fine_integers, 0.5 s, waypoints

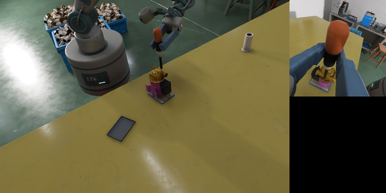R 329 362 259, 75 -57 -34, -61 -79 -1, 28. Base. Camera 1142 394 781, -70 -10 -71, -1 99 -13
32905,36229,25890,21901,-7505,15352,2795,0,0,0

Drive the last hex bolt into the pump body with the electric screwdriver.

32887,36273,25513,21920,-7518,15359,0,50,-79,0
